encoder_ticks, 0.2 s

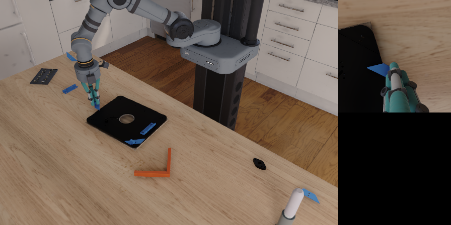R joints 11 19 50 95 -12 42 -77, 559 -233 815, -2 0 -100, 61 -80 -1, 10. Torso joints 744. Base. Camera 1124 755 1651, -56 -52 -64, -68 74 0
2175,2262,2611,3133,1914,2523,1171,10,744,0,0,2048

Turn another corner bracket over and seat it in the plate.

2155,2227,2646,3052,1905,2575,1207,7,744,0,0,2048
